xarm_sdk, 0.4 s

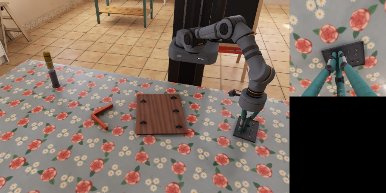R 555 361 16, 1 0 -100, -95 -30 -1, 9. Base. Camera 1396 161 766, -76 -25 -60, -31 95 -1
arm.set_servo_cartesian([555.0, 361.5, 16.3, -179.7, 0.1, -72.3])
arm.set_gripper_position(62)
base.move(0.0, 0.0, 0.0)

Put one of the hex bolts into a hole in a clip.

arm.set_servo_cartesian([549.8, 342.9, 43.6, -181.4, -3.6, -68.0])
arm.set_gripper_position(49)
base.move(0.0, 0.1, 0.0)
